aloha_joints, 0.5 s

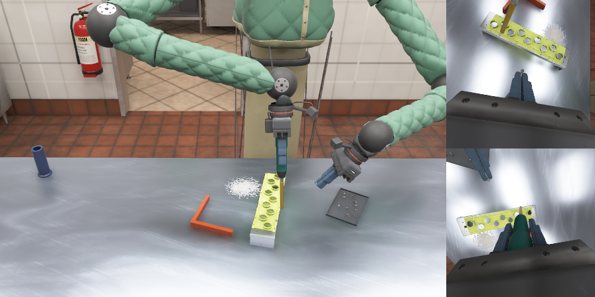R joints 78 39 -102 117 -128 72 2, 697 -71 220, 35 5 -94, 94 -10 34, 34. L joints 32 37 -52 104 73 -66 135, 681 55 120, 0 -62 -79, -100 0 0, 2. Torso joints 851. Base. Camera 1618 -222 877, -83 -1 -56, -1 100 0
[0.558, 0.648, -0.914, 1.820, 1.267, -1.154, 2.363, 0.02, 1.364, 0.681, -1.778, 2.042, -2.241, 1.255, 0.026, 0.31, 0.851, 0.000, 0.000, 0.000]

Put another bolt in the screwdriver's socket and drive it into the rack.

[0.561, 0.649, -0.913, 1.823, 1.268, -1.158, 2.366, 0.00, 1.307, 0.812, -1.648, 2.035, -1.923, 0.992, -0.033, 0.00, 0.848, 0.000, 0.000, 0.000]
